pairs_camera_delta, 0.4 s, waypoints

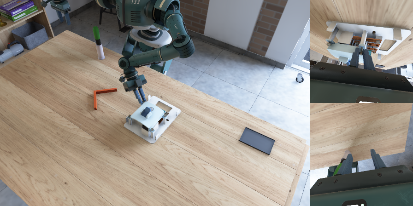R -525 -478 1443, 1 67 75, -81 -43 39, 53. L -65 -14 1271, 37 90 23, 76 -43 48, 13. Base. Camera 1027, 0 -66 -75

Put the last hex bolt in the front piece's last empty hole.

R: position x=+0 y=+0 z=+0 | L: position x=-3 y=+1 z=-2 rotation rx=+2.5 ry=+2.2 rz=-2.0 grip=-13
